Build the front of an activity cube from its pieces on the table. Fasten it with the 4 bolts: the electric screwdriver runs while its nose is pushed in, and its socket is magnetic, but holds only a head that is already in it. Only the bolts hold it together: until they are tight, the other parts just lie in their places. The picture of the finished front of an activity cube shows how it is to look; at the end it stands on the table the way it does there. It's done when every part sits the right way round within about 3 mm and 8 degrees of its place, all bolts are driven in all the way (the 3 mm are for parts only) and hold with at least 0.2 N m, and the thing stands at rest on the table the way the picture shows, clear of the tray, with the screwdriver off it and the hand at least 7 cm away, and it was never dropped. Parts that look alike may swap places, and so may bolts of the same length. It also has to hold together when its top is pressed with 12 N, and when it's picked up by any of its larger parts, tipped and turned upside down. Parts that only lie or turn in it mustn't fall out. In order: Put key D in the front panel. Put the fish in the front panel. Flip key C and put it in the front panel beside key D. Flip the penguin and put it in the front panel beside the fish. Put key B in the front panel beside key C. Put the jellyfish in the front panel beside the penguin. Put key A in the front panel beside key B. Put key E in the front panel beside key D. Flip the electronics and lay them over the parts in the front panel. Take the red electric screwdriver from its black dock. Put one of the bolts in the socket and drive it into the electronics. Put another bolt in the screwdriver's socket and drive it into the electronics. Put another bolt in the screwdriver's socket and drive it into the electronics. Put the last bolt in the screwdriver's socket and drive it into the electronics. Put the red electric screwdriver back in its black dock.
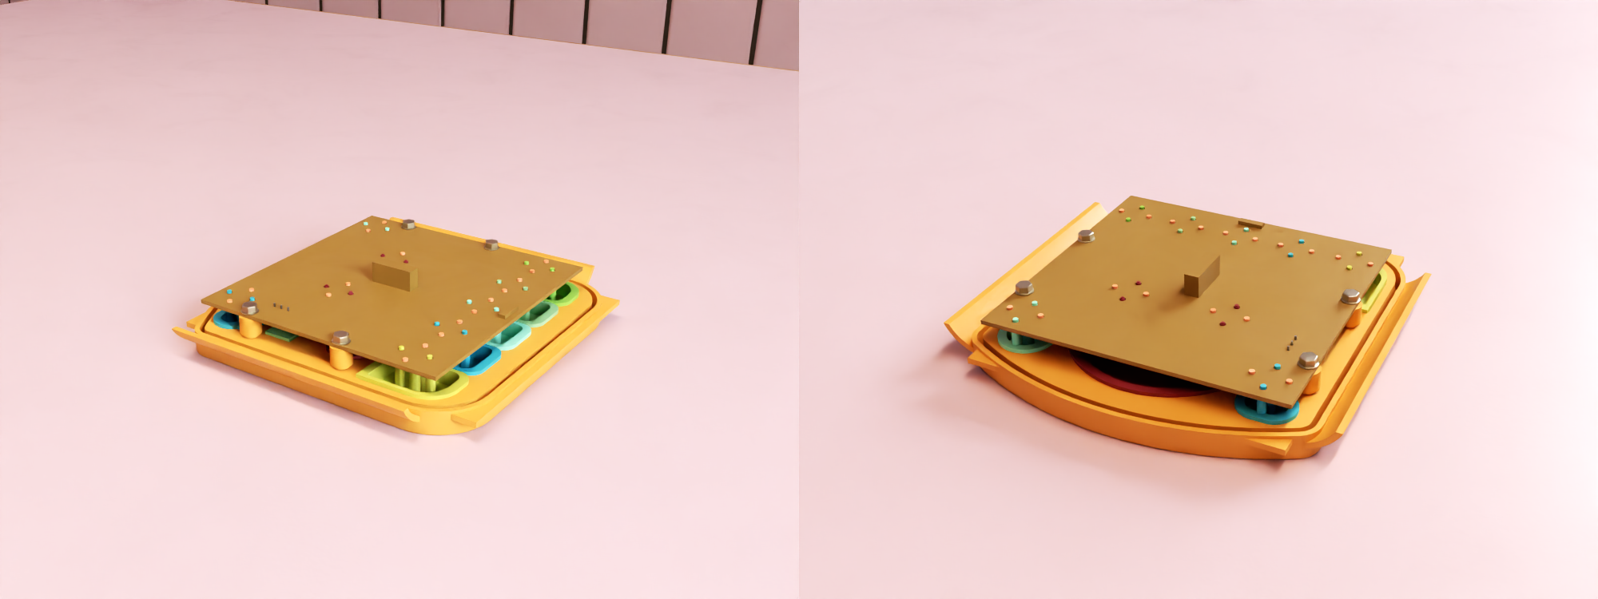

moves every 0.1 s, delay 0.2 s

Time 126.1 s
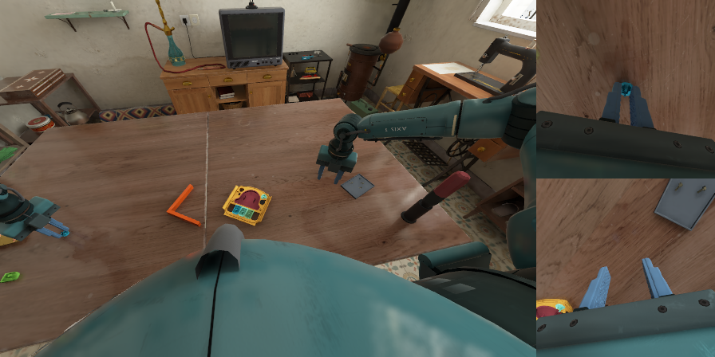C551 R553626352500600499593500464048e603536308 L330642309500600500527500596013e375561255

hold
hold
hold
L500500500500500500497
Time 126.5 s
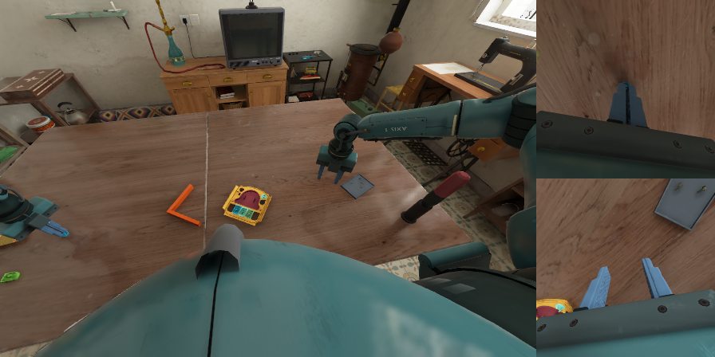C551 R553626352500600499593500464048e603536308 L330642309500600500527500596002e375561255

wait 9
L501495501
L502488501
L508482503500503500500
L518480506500507500500
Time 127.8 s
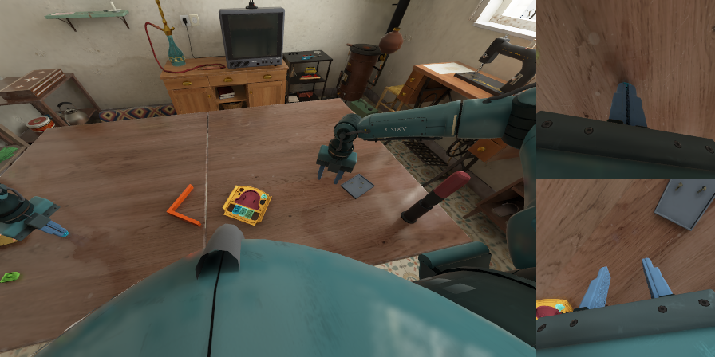C551 R553626352500600499593500464048e603536308 L330641309500600500527500596002e375561255

L531484509500511500500
L542491512500513500500
L547497514500515500500
L549499515500516499500
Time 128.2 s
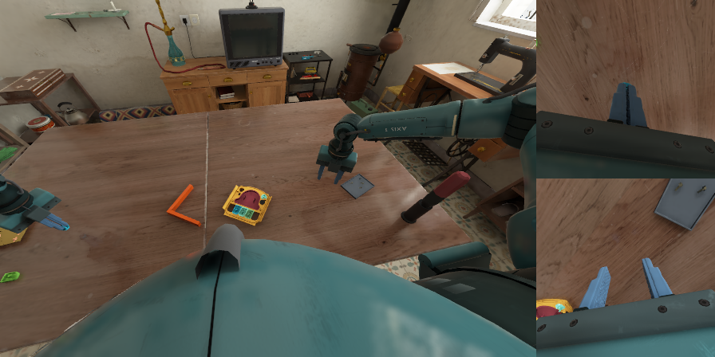C551 R553626352500600499593500464048e603536308 L338633311499600500536500593002e371556248

L549499515500516499500
L548499515500516499500
L547499514500515500500e503500511
L546499514500515500500
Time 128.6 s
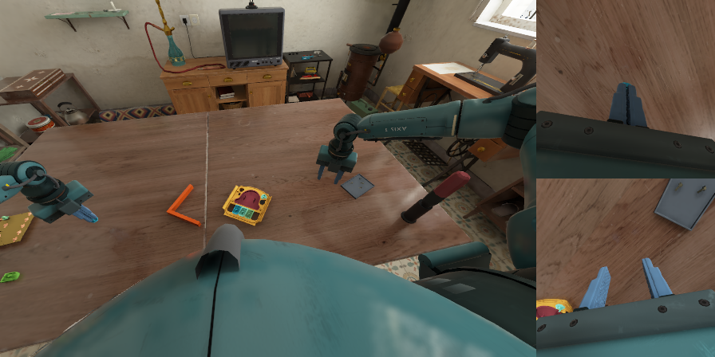C551 R553626352500600499593500464048e603536308 L359632318499600500557500582002e370556247

L547499515500516499500
L547500514500516499500
L547499514500515500500
L548498514500515500500
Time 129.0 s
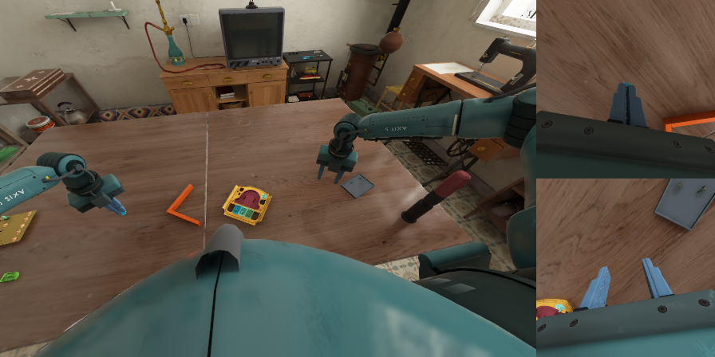C551 R553626352500600499593500464048e603535308 L380632324500600500575500566002e372556253

L548499515500516500500
L547499514500516500500
L548499515500516500500
L547500515500515500500
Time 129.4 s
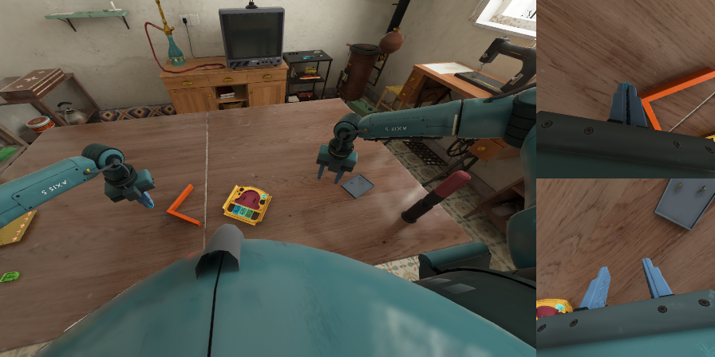C551 R553626352500600499593500464048e603535308 L401631331500600500589500546002e377559262

L546500515500515500500
L546500514500515500500
L547499514500516500500
L547499515501516500500e528500526
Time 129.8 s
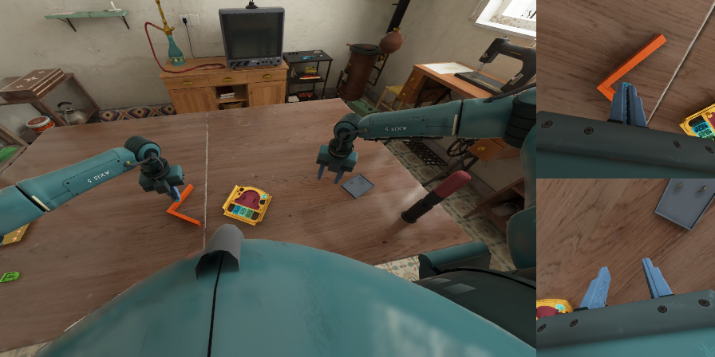C551 R553626352500600499593500464048e603535308 L422631337499600500597501524002e387562273

L547499514501515500500
L548500514500515499500
L548500514500516499500
L547499515500516500500
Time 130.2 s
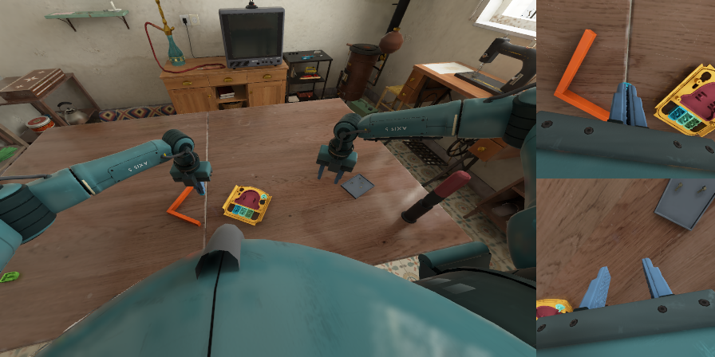C551 R553626352500600499593500464048e603535308 L442631344499600500600501500002e399563284

L544500514501514500500
L539501512501513500500
L532504510500511500500
L526507508500508500500
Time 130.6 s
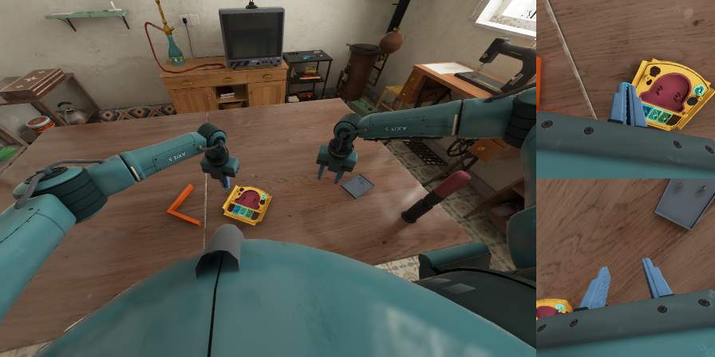C551 R553626352500600499593500464048e603535308 L463631350500600500597500477002e416563293

L515510505501505500500
L506512502
L500509500
L500504499
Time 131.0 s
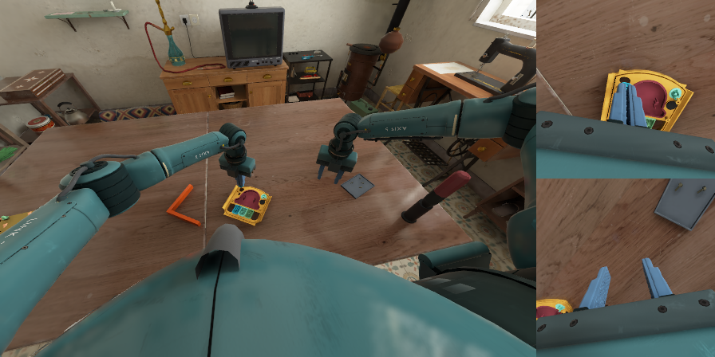C551 R553626352500600499593500464048e603535308 L474634354499600500593501464002e428564296

hold
hold
hold
hold
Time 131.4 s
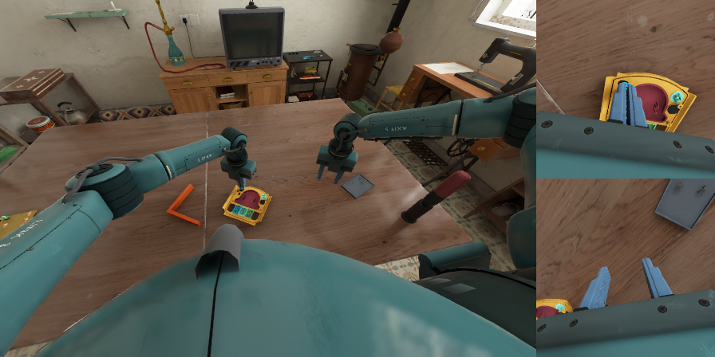C551 R553626352500600499593500464048e603535308 L474636354500600501593501464002e429565296

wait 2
L499501500
hold
L499502500
L499503500
L499503499
L500502499
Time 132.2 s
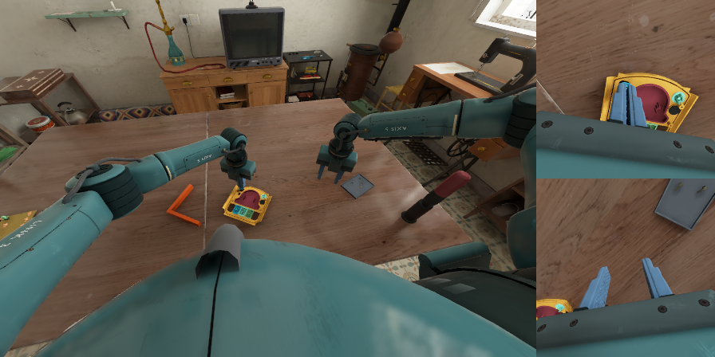C551 R553626352500600499593500464048e603535308 L474637354500600501593501464002e428565296

L499502499
L499503500
L499503500
L500502499
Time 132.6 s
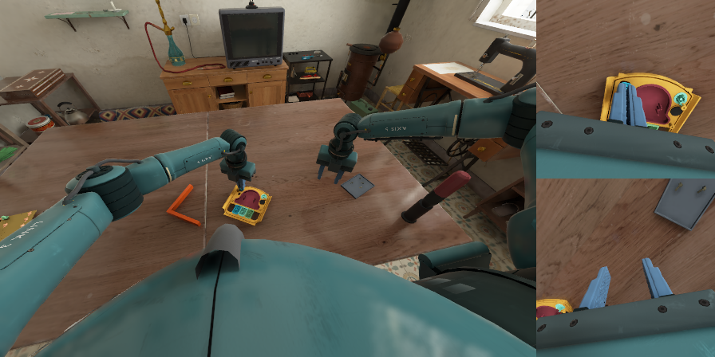C551 R553626352500600499593500464048e603535308 L474638353500600501593501464002e428566296

L499502499
L499503499
L499503500
L499503500
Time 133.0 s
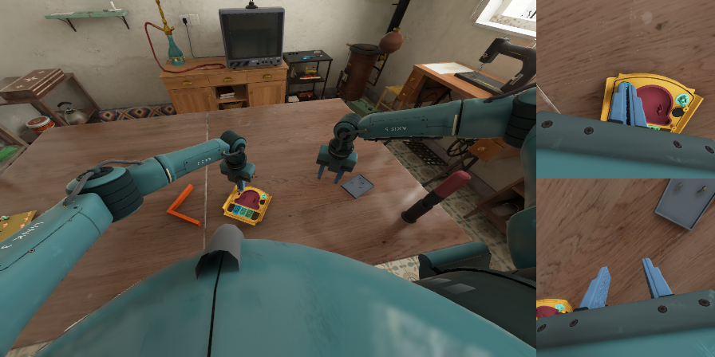C551 R553626352500600499593500464048e603535308 L473639353500600501593501464002e428566295

L499502499
L499502499
L499503499
L499503499
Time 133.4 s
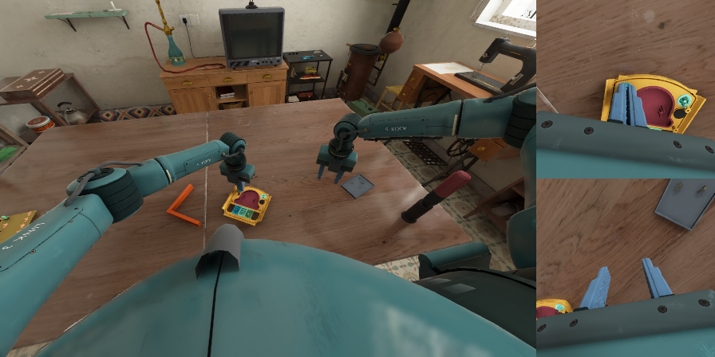C551 R553626352500600499593500464048e603535308 L473640353500600501593501464002e428567295

L499503499
L499503499499500500500
hold
hold
hold
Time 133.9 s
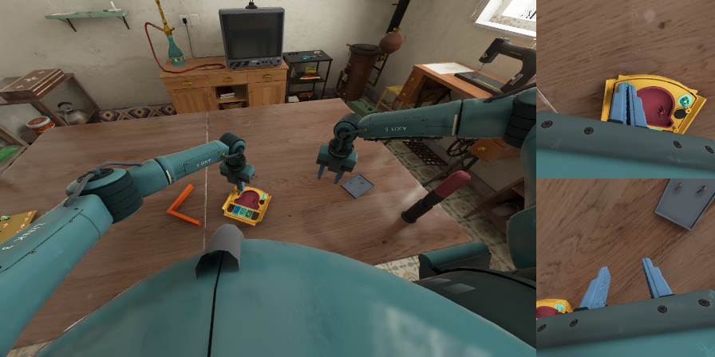C551 R553626352500600499593500464048e603536308 L473640353500600501593500464002e428567295

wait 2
Le500496502
L499503499500500500514
L499503499500500500507
hold
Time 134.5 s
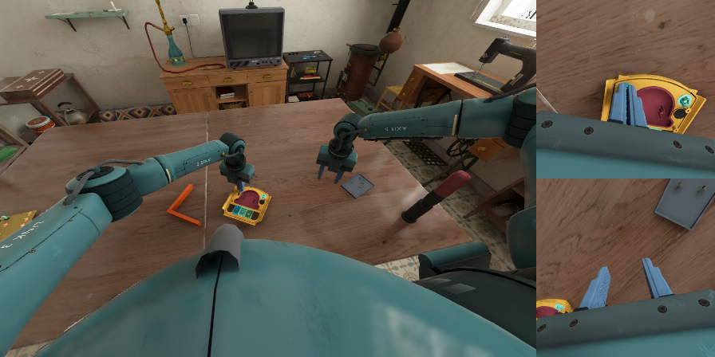C551 R553626352500600499593500464048e603535308 L473640353500600501593500464002e428566296

hold
hold
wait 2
L500496500
L500491500
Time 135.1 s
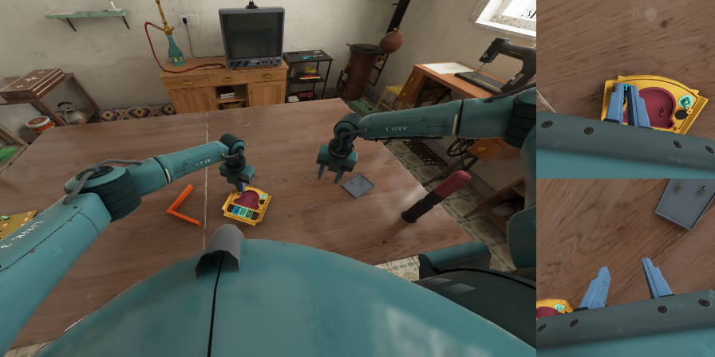C551 R553626352500600499593500464048e603535308 L473641353500600501593500464008e428566295

L500484500
L500479500
L500479500
L500484500
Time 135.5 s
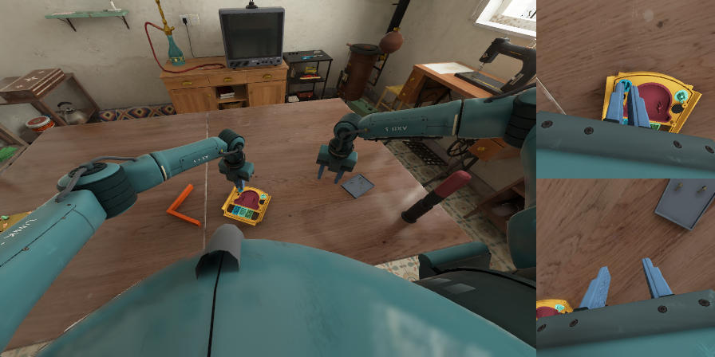C551 R553626352500600499593500464048e603535308 L473636352500600501593500464008e426564296

L500491500
hold
hold
hold
